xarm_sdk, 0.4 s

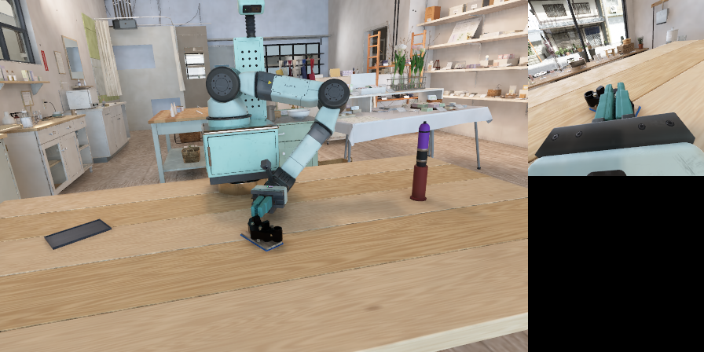R 390 -10 63, 86 -51 -3, -51 -86 0, 8. Camera 1149 -133 392, -94 18 -29, 20 98 -6
arm.set_servo_cartesian([389.9, -10.2, 63.0, -178.3, -88.4, -32.3])
arm.set_gripper_position(75)

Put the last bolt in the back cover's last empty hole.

arm.set_servo_cartesian([389.3, -9.9, 59.6, -178.2, -88.4, -32.4])
arm.set_gripper_position(50)
